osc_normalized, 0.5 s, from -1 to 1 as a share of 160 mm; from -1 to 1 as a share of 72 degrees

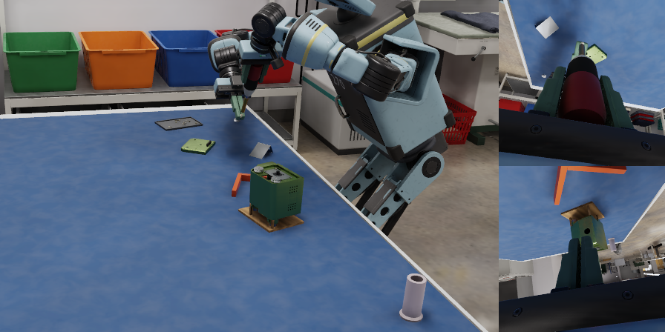R 518 137 181, 0 76 -65, -100 0 0, 2. L 518 229 319, 0 -51 -86, 100 0 0, 37. Base. Camera 1136 2005 807, -31 -88 -37, -95 31 5

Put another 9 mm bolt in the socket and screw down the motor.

[-0.001, 0.026, 0.052, 0.000, 0.000, 0.000, 0.96, 0.000, 0.000, 0.000, 0.000, 0.000, 0.000, 1.00, 0.000, 0.000, 0.000]
